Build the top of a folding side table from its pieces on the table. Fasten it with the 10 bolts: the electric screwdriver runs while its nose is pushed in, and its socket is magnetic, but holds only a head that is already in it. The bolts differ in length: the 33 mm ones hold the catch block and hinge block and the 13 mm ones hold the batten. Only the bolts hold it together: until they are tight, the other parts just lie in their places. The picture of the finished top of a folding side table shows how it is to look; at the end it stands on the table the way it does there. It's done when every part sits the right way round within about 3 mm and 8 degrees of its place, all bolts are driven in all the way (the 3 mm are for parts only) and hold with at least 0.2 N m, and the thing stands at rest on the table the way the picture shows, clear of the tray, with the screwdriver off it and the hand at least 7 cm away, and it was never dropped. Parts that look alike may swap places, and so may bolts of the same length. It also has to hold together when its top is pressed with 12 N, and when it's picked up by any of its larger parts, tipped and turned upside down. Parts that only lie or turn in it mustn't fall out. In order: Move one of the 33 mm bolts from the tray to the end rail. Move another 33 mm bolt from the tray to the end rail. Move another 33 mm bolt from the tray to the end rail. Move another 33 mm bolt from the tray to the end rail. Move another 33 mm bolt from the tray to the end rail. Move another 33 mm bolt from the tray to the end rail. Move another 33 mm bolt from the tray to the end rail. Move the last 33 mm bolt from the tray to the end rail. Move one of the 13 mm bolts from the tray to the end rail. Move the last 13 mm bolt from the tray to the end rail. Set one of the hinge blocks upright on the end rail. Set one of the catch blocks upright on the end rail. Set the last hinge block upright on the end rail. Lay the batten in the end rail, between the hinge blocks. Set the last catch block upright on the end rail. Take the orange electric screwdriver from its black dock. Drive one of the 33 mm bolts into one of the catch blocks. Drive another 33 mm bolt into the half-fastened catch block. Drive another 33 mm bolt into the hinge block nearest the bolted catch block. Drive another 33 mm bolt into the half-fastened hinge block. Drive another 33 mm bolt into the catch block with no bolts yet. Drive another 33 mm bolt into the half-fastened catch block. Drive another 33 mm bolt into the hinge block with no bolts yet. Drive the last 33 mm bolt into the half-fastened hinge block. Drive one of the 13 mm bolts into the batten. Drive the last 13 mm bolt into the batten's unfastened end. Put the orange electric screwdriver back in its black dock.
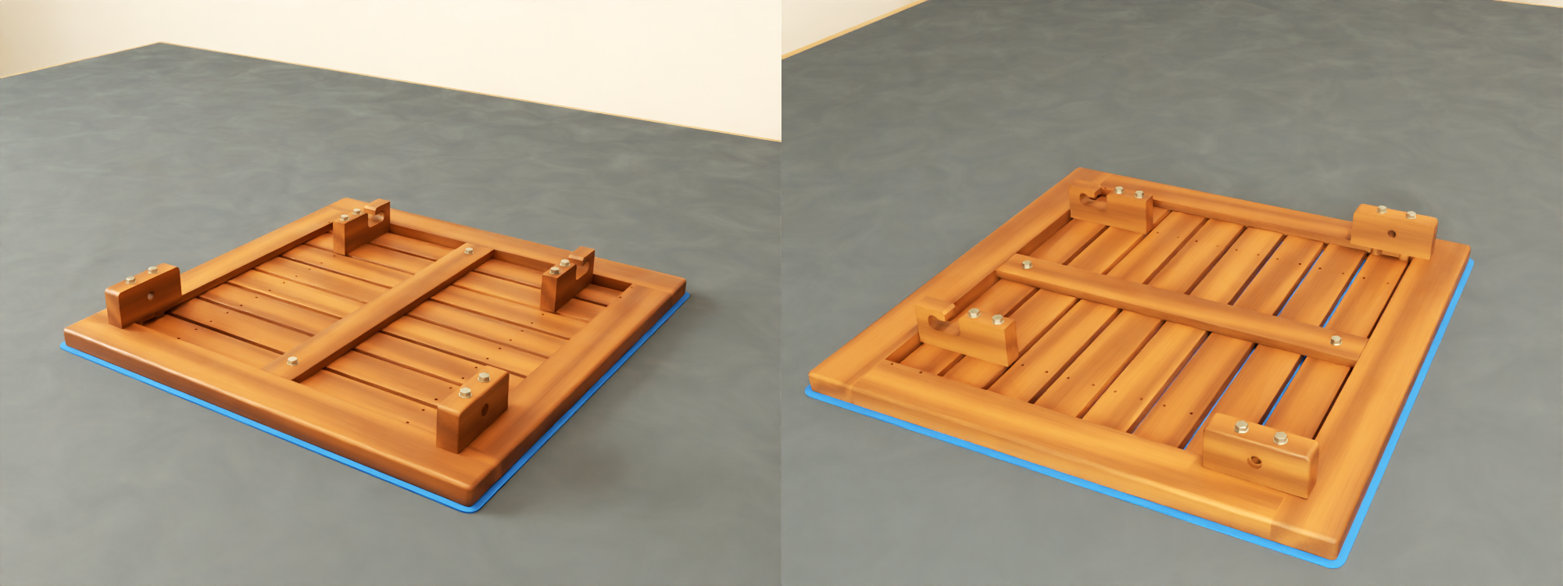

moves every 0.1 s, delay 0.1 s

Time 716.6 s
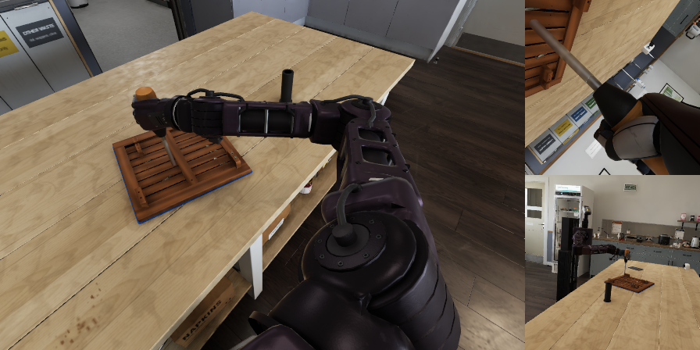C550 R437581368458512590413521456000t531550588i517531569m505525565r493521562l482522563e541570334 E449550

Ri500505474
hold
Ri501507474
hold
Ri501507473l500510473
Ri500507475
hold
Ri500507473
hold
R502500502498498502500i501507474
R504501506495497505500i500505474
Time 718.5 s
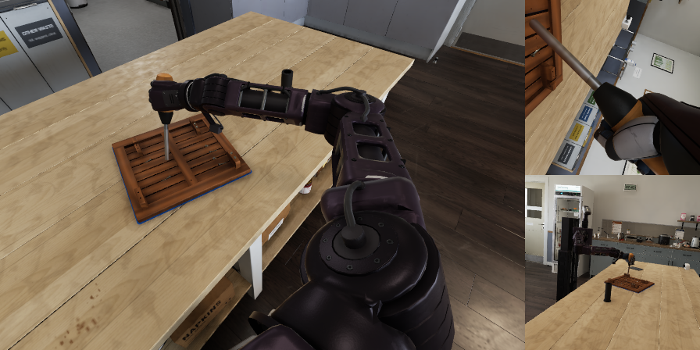C550 R437589387460540583408490461000t531550588i517531569m505525565r493521562l482523563e538568336 E449550

R501509518484511501500i501507475
R503510513485512500500
R505510509487514499500i501507473
R506510505488515498500
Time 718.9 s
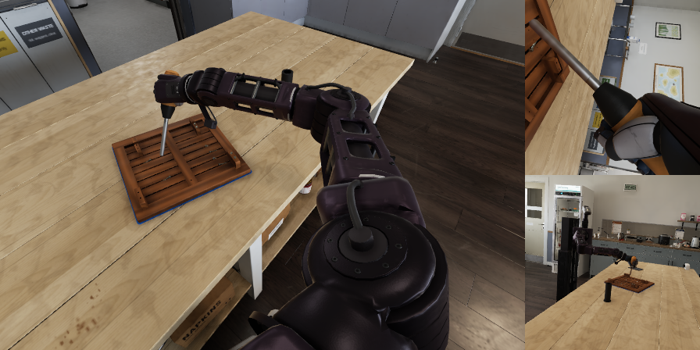C550 R439594395473558577404482480000t531550588i517531569m505525565r493521562l482523563e532567337 E449550

R507511503488515498500i500505475
R508510502488515498500i500507475
R508510501488515497500i500505474
R507510502488515497500i500507473
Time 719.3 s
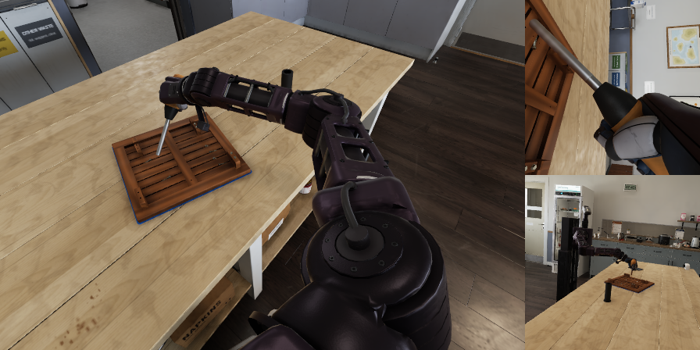C550 R442600397491572569402483505000t531550588i517531569m505525565r493521562l482523563e529570337 E449550

R508509503488515498500i500505474
R508510502488515498500i500506475
R508510502488515498500i500505474
R507510502488515498500
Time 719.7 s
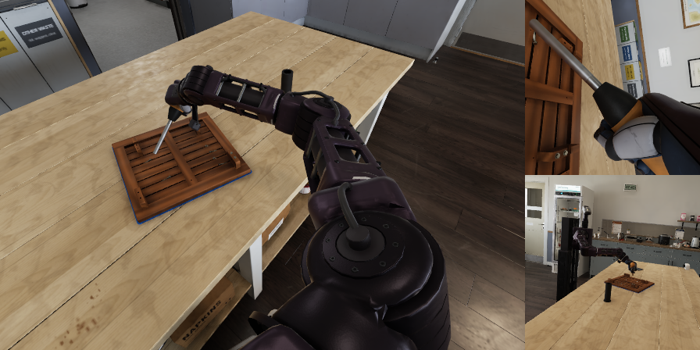C550 R446606399508583555405489530000t531550588i517531569m505525565r493521562l482523563e525571337 E449550

R508509503488515498500i500505475
R508510503488515498500i500505474
R509511502488515498500
R508512500489515498500i500505475
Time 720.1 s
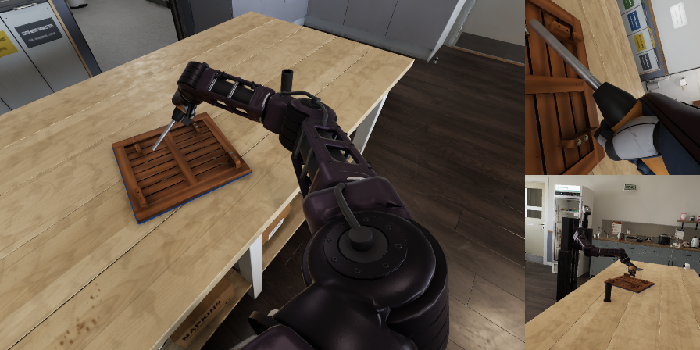C550 R450611400520591536414499551000t531550588i517531569m505525565r493521562l482523563e519572337 E449550

R508514496490515499500i500505474
R509518492490515500500r499514482
R509518490491513500500i500505475
R507515491493511500500i500505474
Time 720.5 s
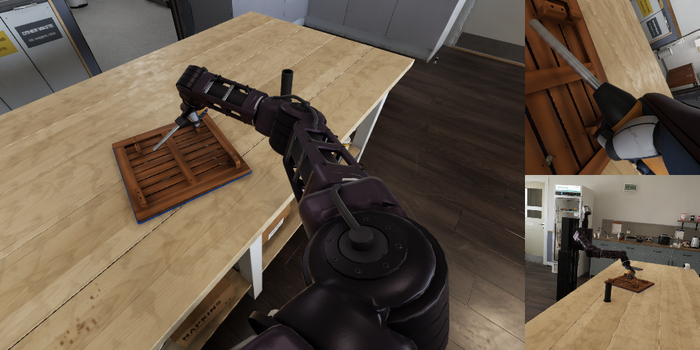C550 R454619398527595516427509568000t531550588i517531569m505525565r493521562l482523563e514573336 E449550

R505513493495508500500i501507473
R503511495497505500500i501505475
R502506496i501507475
R501501497500501501500i500505474
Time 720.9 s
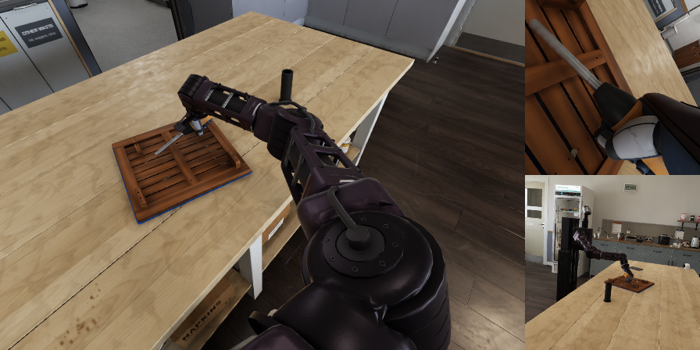C550 R456625395529596507435514575000t531550588i517531569m505525565r493521562l482523563e513576335 E449550

Ri500507473m499514482
R500498499i500505474
Ri500506475
Ri500505474
Rr498514481
Ri500505475
Ri501507474m500514482
Ri500505474
Ri501507473
Ri500505475
Ri500505474
R500499498i500505475
R500502497i500507475
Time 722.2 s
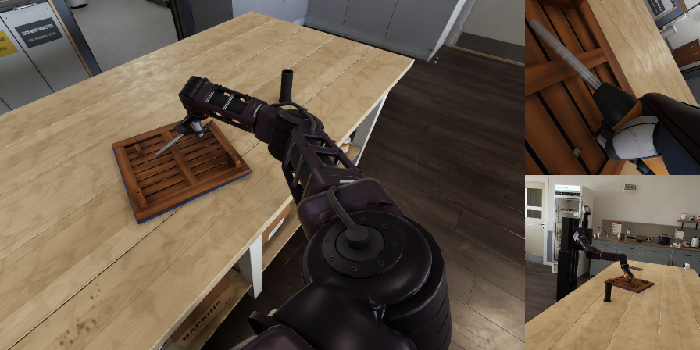C550 R456626395528596507435513575000t531550588i517531569m505525565r493521562l482523563e514576335 E449550

R499503497i500505474
R499503497
R498501497i501507473
R497500497i500505475
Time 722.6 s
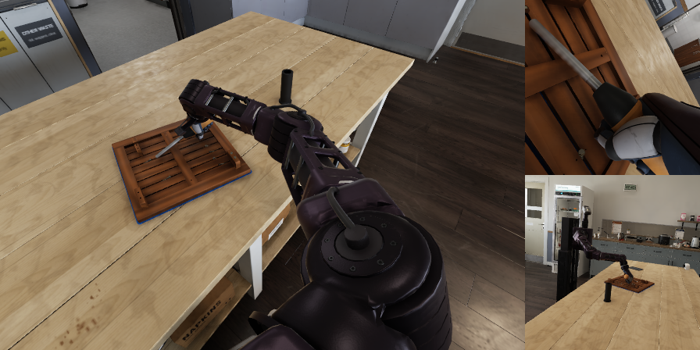C550 R456628394528596507435513575000t531550588i517531569m505525565r493521562l482523563e514577335 E449550

R495500496i500505474
R493500494i500505475
R490500493500500500500i501507474
R487500492i500505474r498513481
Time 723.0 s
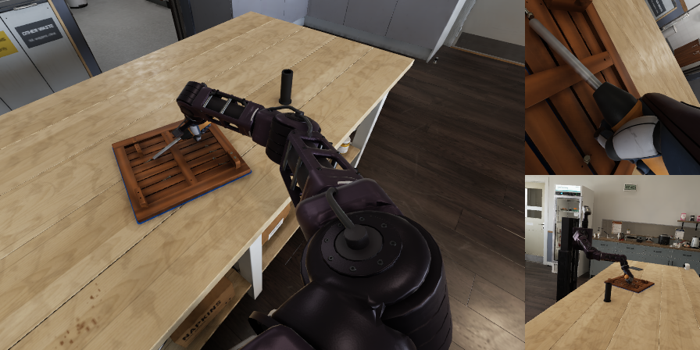C550 R454628393527596507435513575000t531550588i517531569m505525565r493521562l482523563e512578335 E449550

R488500492500500500500i501507473
R491500493i500505475l499510473
R494499495501499500500i500505474
R496499496i500505475
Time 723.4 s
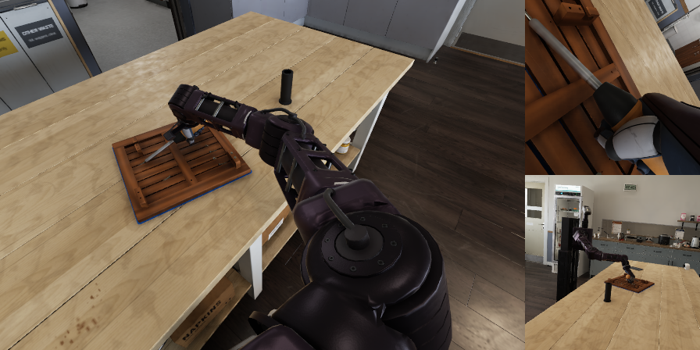C550 R449629391526596506435513575000t531550588i517531569m505525565r493521562l482523563e509578334 E449550

R497499497i500505474
Ri500505475
Ri500505474l500510473
R498499497i500505475
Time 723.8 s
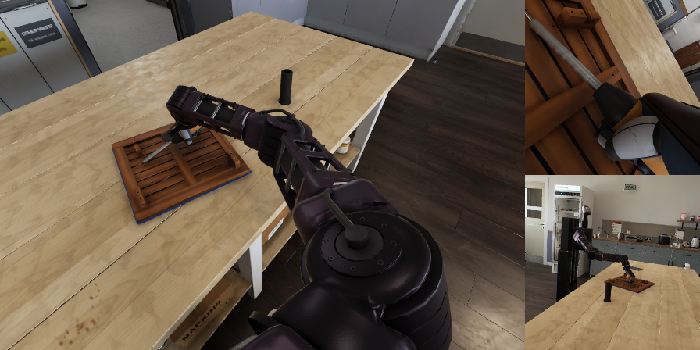C550 R448629390525597506435512575000t531550588i517531569m505525565r493521562l482522563e509579334 E449550

Ri501507474
R498499497500500499500i500505474
R497499496
R496498496i500506475
Ri500505474
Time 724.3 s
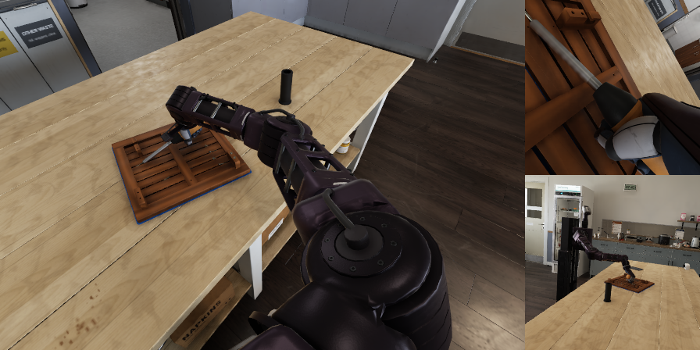C550 R448629390525597506435513575000t531550588i517531569m505525565r493521562l482523563e508579334 E449550

R496499497i500505475
R496499496i501507475r499514480
Ri500505474
R496498496i500507473
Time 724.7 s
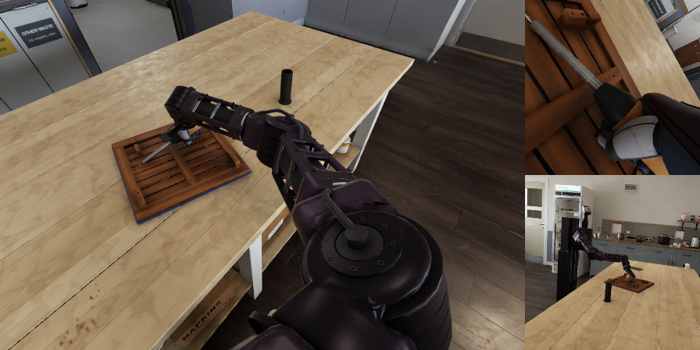C550 R447629390526597506435513575000t531550588i517531569m505525565r493521562l482523563e508579334 E449550

Ri500505475
R496499496i500505474
R496499496i500505475
Ri501507474
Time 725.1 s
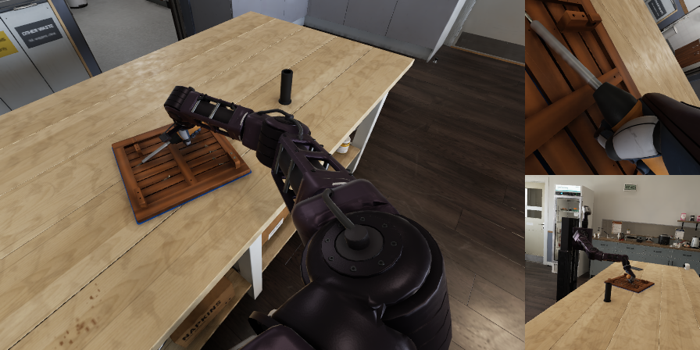C550 R447629389525597506435513575000t531550588i517531569m505525565r493521562l482523563e508579334 E449550

Ri500505474
Ri501507473
Ri500505475
Ri500505474e496508496
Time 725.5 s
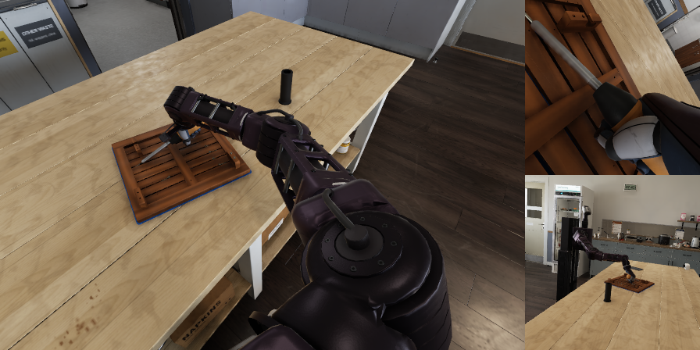C550 R447629389525597506435513575000t531550588i517531569m505525565r493521562l482523563e508579334 E449550

Ri500505475
Ri501507474r498514481
Ri500505474
hold
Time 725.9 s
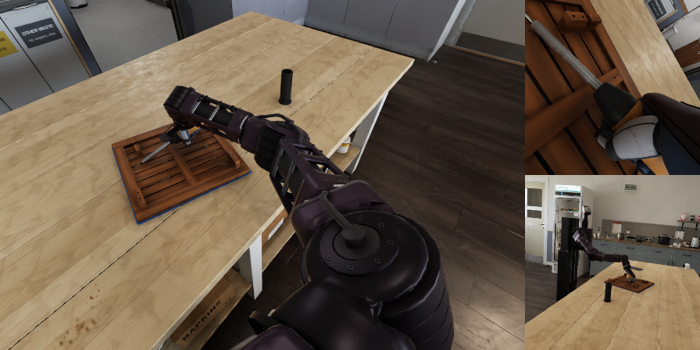C550 R447629389525597506435513575000t531550588i517531569m505525565r493521562l482523563e507581333 E449550

Ri500506475
Ri500505474
Ri500505475
Ri501507475
